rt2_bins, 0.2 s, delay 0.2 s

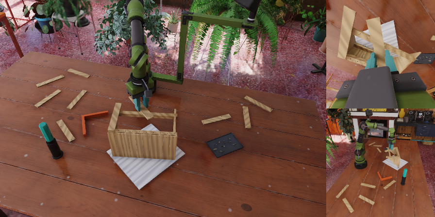R 373 130 226, 0 1 -100, -75 66 1, 26. Camera 1028 377 887, -70 -17 -70, -25 97 2

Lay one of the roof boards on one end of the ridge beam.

0 140 107 121 129 129 83 200
